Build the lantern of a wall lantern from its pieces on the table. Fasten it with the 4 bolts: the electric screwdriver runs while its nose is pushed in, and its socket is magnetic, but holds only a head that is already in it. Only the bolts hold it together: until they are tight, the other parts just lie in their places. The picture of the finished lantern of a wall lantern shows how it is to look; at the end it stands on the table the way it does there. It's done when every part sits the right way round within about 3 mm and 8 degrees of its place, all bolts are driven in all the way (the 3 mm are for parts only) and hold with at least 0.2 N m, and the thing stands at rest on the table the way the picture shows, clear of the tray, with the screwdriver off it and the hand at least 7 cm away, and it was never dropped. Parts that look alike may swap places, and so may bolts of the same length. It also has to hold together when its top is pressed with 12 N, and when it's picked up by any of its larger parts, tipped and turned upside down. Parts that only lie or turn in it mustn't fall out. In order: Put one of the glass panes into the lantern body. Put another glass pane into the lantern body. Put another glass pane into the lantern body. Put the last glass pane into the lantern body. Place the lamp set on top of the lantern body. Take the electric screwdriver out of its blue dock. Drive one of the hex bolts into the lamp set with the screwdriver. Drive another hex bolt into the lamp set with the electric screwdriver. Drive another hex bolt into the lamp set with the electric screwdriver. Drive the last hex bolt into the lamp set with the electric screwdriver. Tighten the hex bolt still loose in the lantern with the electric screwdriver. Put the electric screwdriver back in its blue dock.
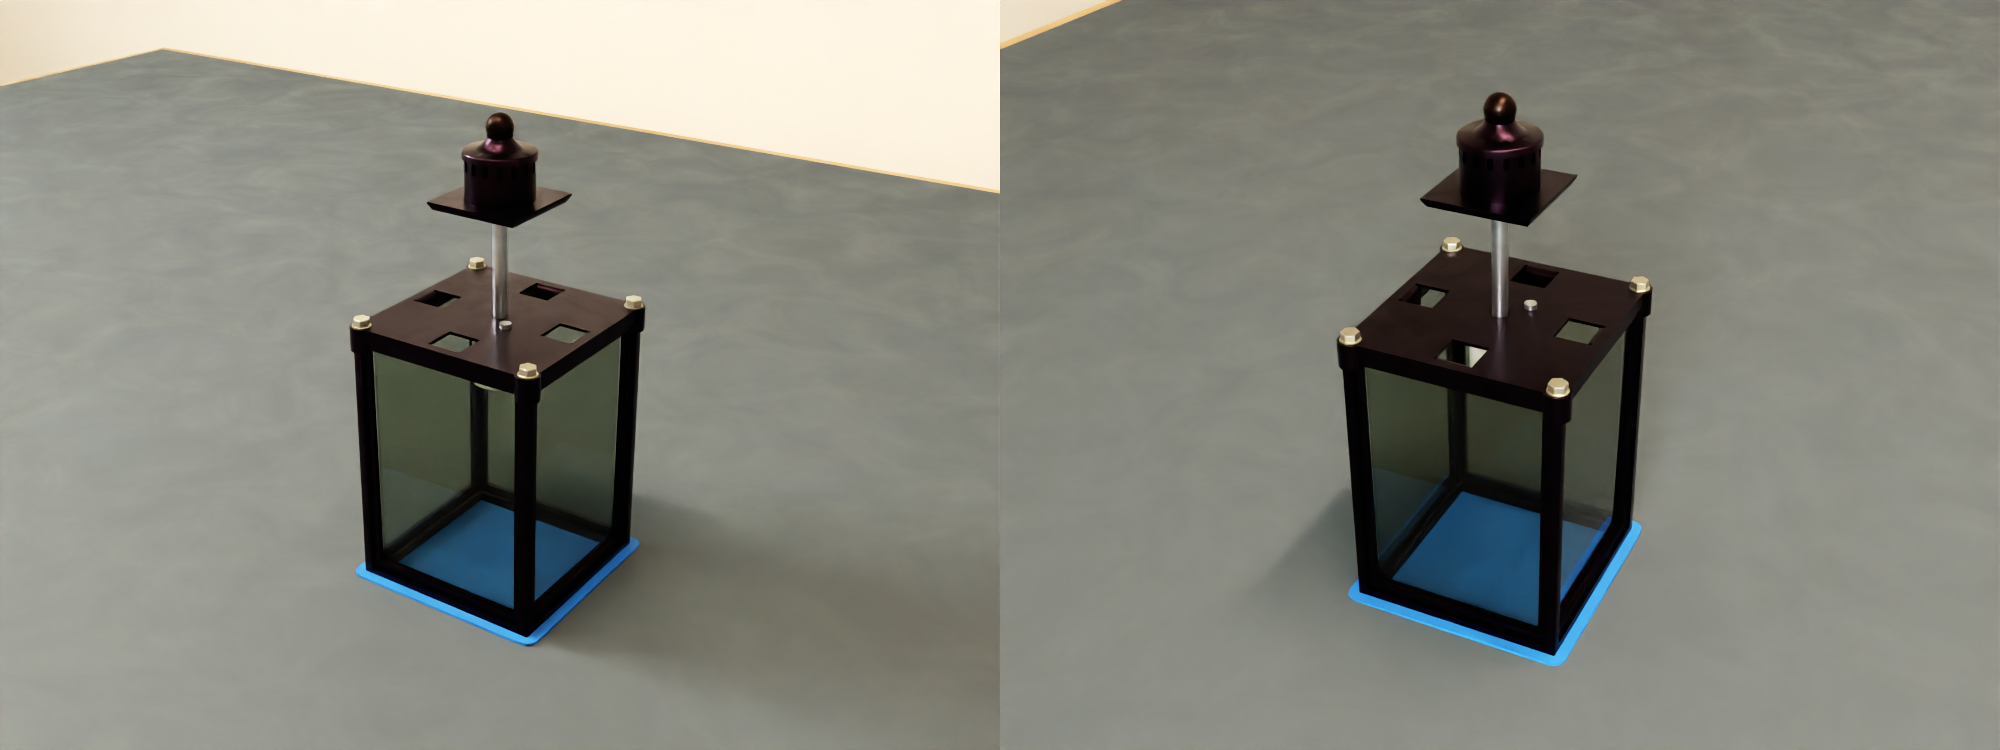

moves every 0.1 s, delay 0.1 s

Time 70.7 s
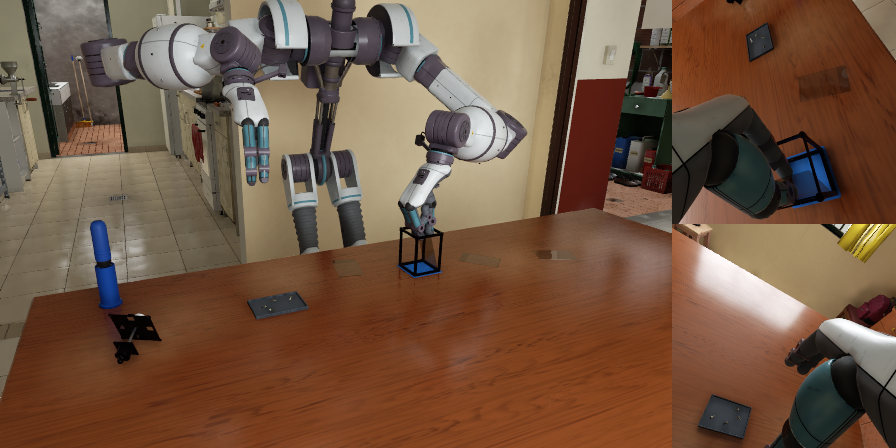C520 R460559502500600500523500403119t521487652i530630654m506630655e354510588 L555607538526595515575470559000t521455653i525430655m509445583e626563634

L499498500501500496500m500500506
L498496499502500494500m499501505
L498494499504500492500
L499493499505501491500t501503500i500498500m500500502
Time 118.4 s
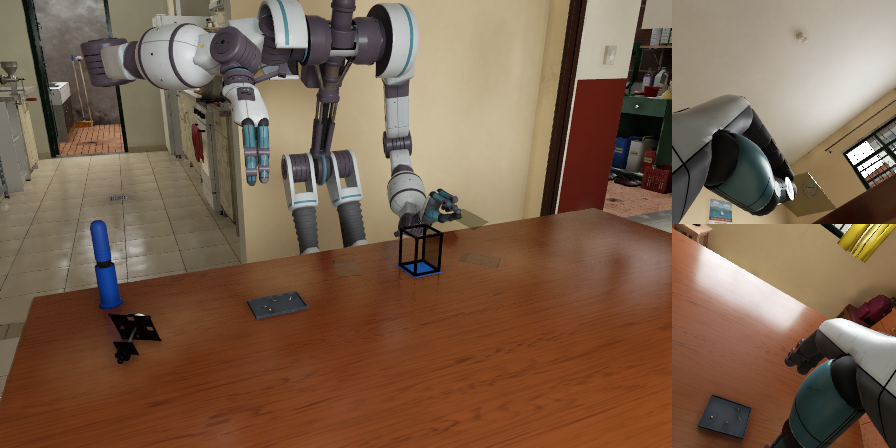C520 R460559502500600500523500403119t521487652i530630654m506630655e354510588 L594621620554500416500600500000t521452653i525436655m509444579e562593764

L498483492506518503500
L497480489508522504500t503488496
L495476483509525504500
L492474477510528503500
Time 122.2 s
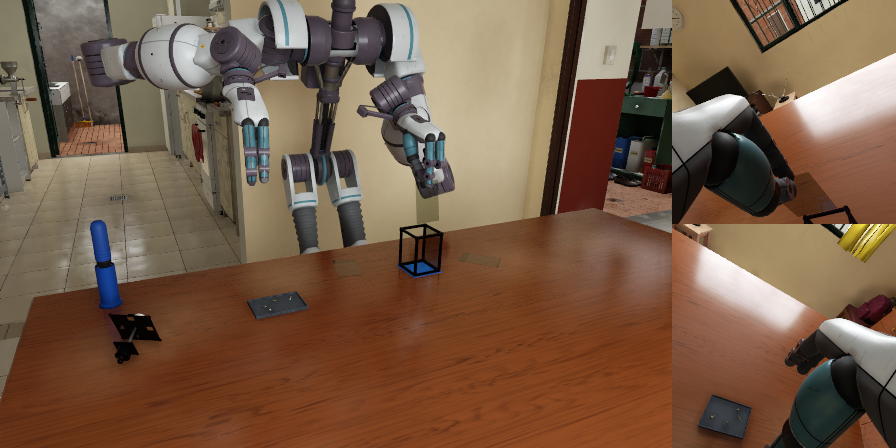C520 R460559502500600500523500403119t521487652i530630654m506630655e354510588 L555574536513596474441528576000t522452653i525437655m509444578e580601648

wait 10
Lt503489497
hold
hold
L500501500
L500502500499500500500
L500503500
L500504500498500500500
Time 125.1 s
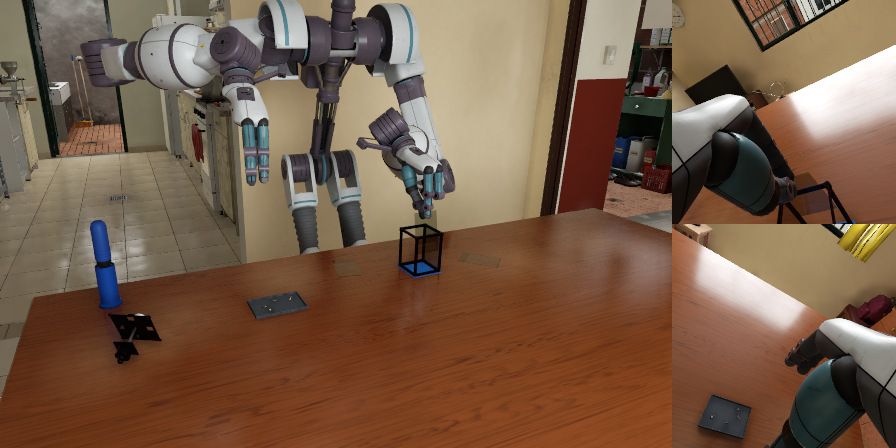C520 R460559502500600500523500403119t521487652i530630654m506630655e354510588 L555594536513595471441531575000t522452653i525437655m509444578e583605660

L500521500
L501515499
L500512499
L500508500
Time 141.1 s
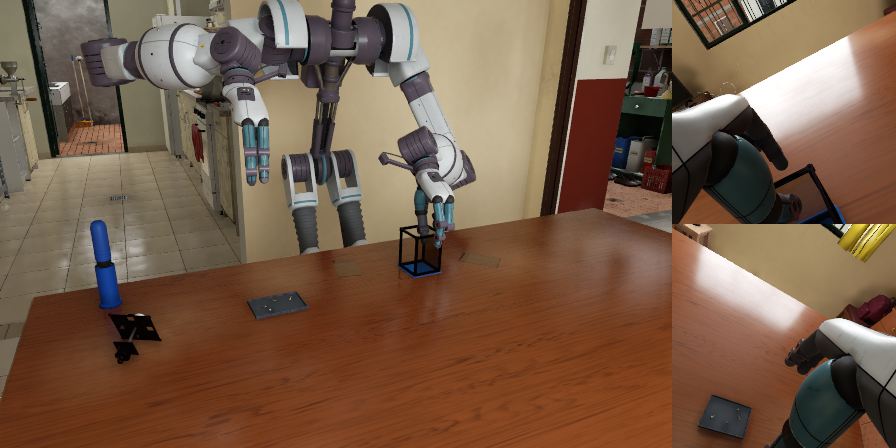C520 R460559502500600500523500403119t521487652i530630654m506630655e354510588 L558607529496597477460519589019t521470653i523415655m509446593e600599662

L500480501e504495490
L500478500
L500480500
L500484500
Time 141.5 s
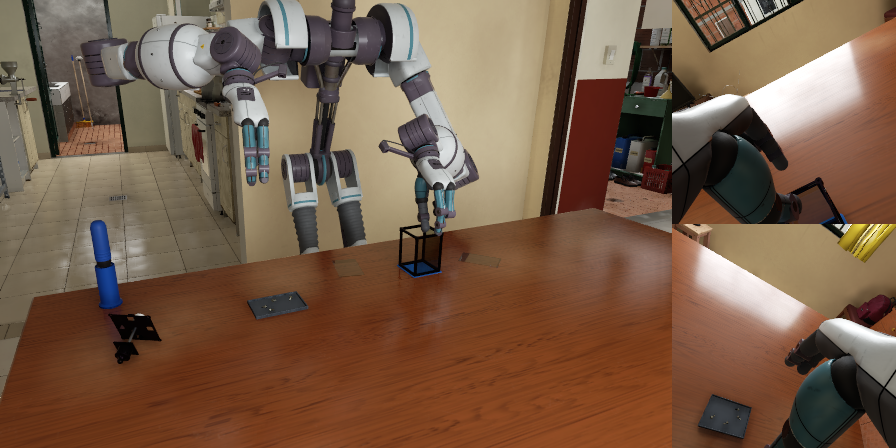C520 R460559502500600500523500403119t521487652i530630654m506630655e354510588 L558599529496597477460520589019t521470653i523415655m509446593e601597659

L500490500
hold
hold
hold
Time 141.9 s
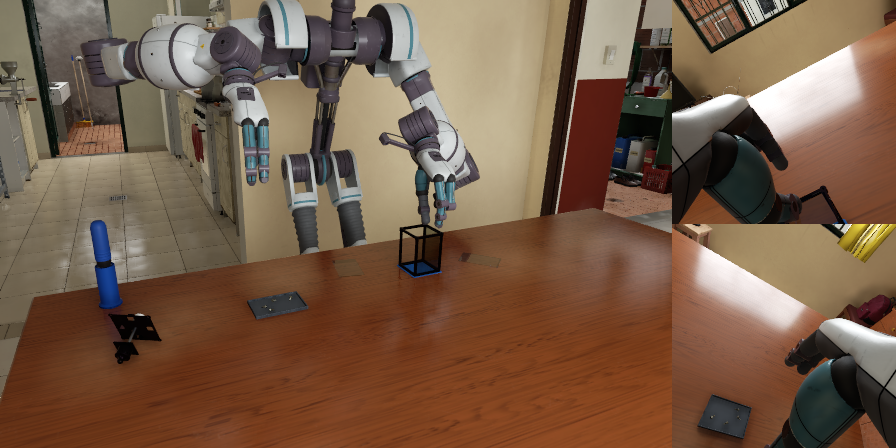C520 R460559502500600500523500403119t521487652i530630654m506630655e354510588 L558596529496597477460519589019t521470653i523415655m509446593e601596657

hold
L500499500
hold
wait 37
L503500501501502500500t500498500i500504500
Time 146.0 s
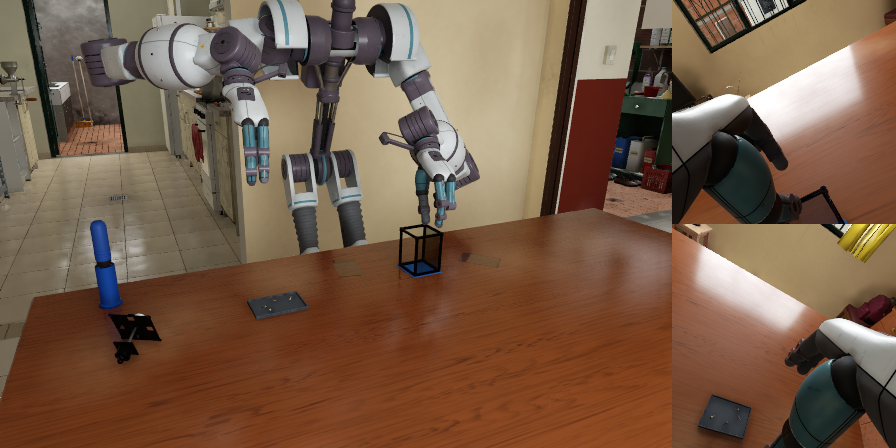C520 R460559502500600500523500403119t521487652i530630654m506630655e354510588 L558596529496597477460519589019t521470653i523415655m509446593e601596657

L511498503502506499500t500495500i501506500
L521497506503511498500
L531500509504514498500t500496500
L537505511504516498500t500497500e544479519
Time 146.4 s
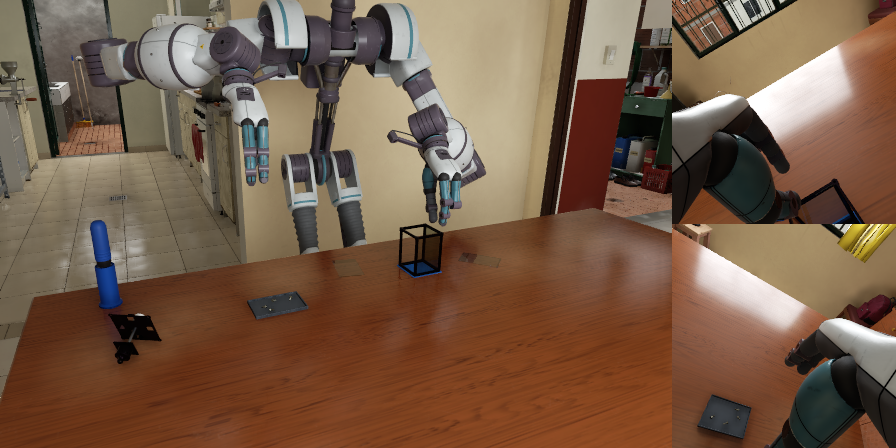C520 R460559502500600500523500403119t521487652i530630654m506630655e354510588 L563595531496598481469517594012t522465653i524421655m509446593e606594658

L542511512504517497500t500499500i500504499
L545515512504517497500t500495499i500507498m500500497
L547519513504516498500t500492498i501510497m500501496
L547522514504515498500t500494498i501506498
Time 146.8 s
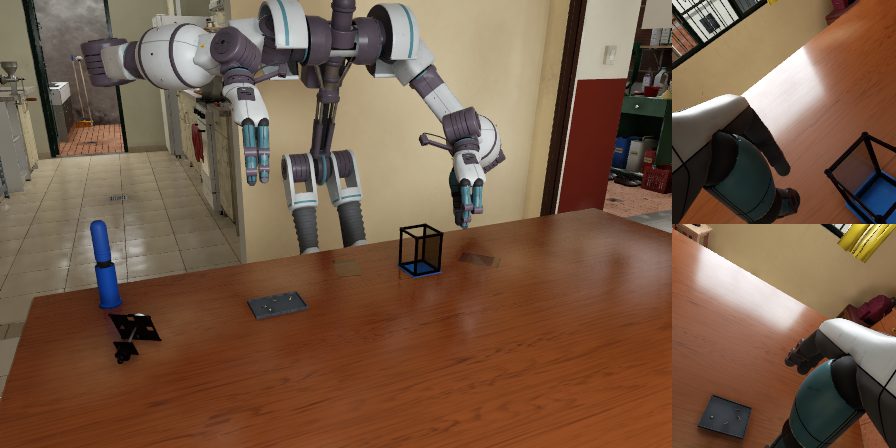C520 R460559502500600500523500403119t521487652i530630654m506630655e354510588 L577599535497599486489513599008t522463653i524424654m509445592e623586667

L545526514504514497500t500503501i499493502m499500500
L543528513504515497500t500505502i499491503m500500503
L540530512504516497500i499493502
L537529511503516497500
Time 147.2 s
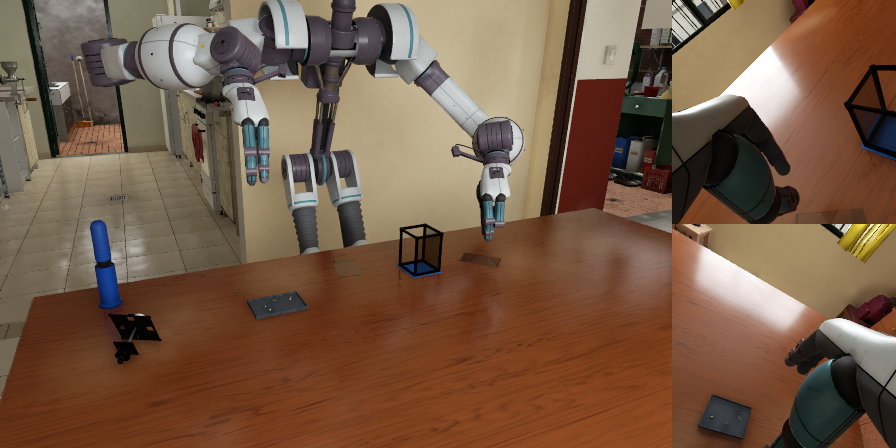C520 R460559502500600500523500403119t521487652i530630654m506630655e354510588 L597610542500600493513507599007t522462653i524422655m509446591e636577677

L529527509503515497500
L522523507503513497500
L513516504502509498500
L508511502501506498500
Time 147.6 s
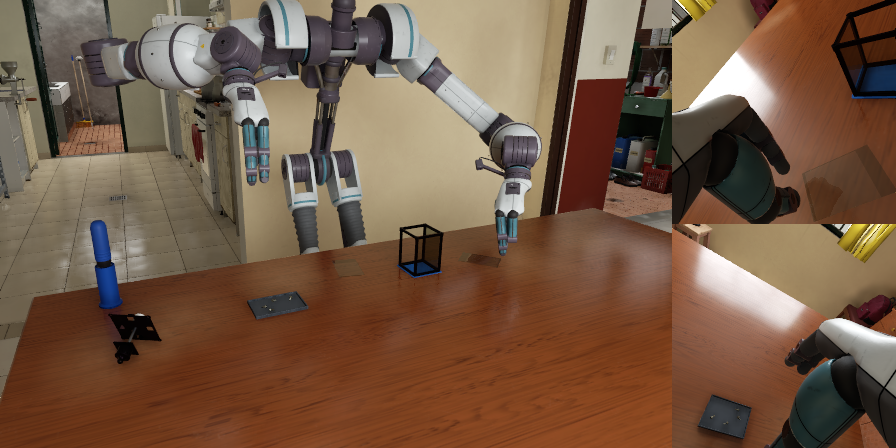C520 R460559502500600500523500403119t521487652i530630654m506630655e354510588 L608620546503600497532502595008t522463653i524422655m509446592e642571681

hold
hold
hold
hold
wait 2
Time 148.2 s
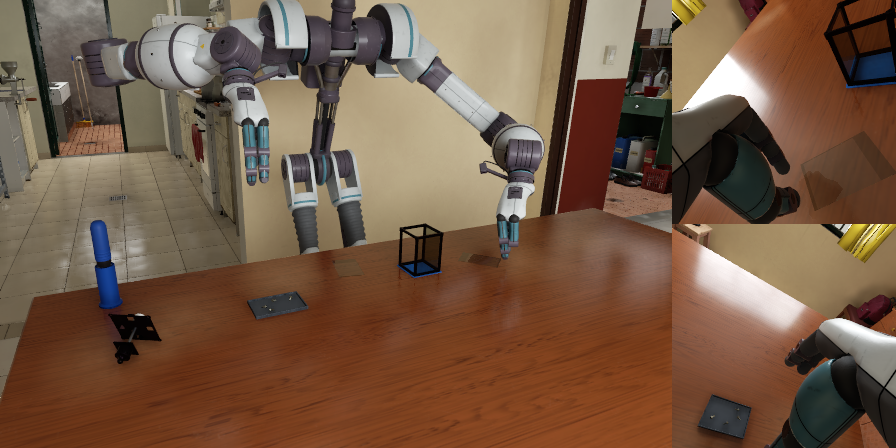C520 R460559502500600500523500403119t521487652i530630654m506630655e354510588 L609622546505600497536501593008t522463653i524422655m509446592e642570681

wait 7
L500503500
L500507500
L500510500
L500511500500501500500
L500511500
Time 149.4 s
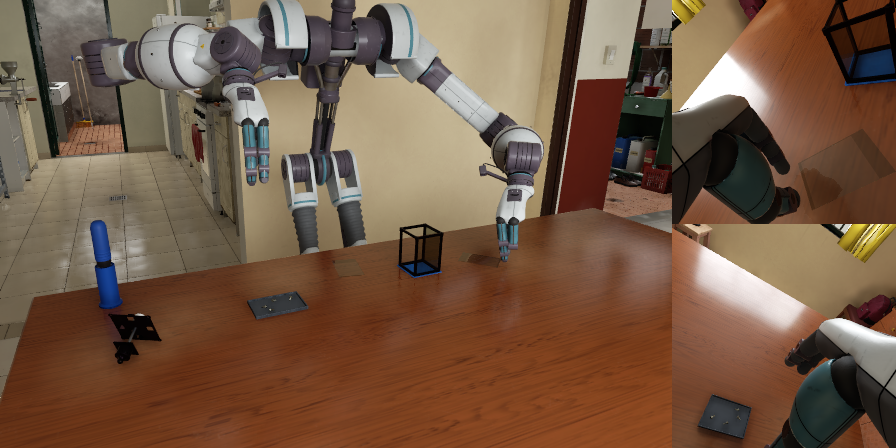C520 R460559502500600500523500403119t521487652i530630654m506630655e354510588 L609624546505600497536501593008t522463653i524422655m509446592e642571681

L500510500
L498507501
L496505502500501500500
L492505503500503500500t500499500
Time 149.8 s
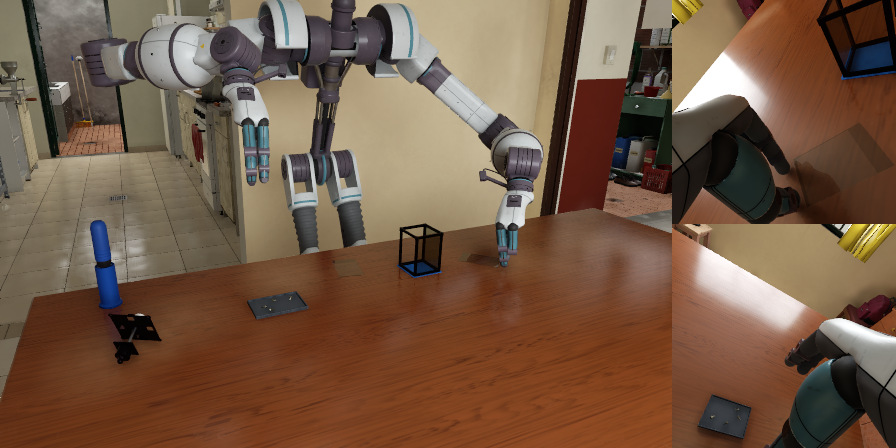C520 R460559502500600500523500403119t521487652i530630654m506630655e354510588 L609627546505600497537501593008t521463653i524422655m509446592e641572681

L487505504500506500500
L481506505500510501500
L476506507501514501500t504499500
L475505508501516501500t506499500
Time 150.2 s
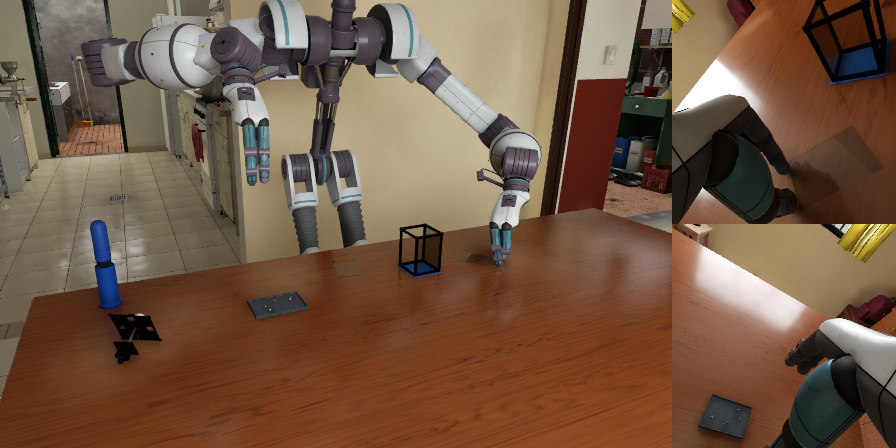C520 R460559502500600500523500403119t521487652i530630654m506630655e354510587 L605627547505600496544501590008t517463653i523422655m509446592e641571681

L476505508501515501500t507499500i500499500
L481505506501512501500t507499500
L487505505501509501500
L492505503
